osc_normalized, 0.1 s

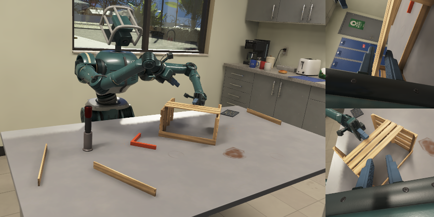R 560 76 308, -7 82 -57, 100 9 0, 25. L 476 289 154, 63 -78 0, 0 0 -100, 22. Base. Camera 1727 -776 589, -80 54 -28, 54 84 8

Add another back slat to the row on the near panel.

[0.043, -0.123, -0.011, -0.029, 0.004, -0.108, 0.54, -0.003, 0.004, 0.002, 0.000, 0.000, 0.000, 0.59, 0.000, 0.000, 0.000]
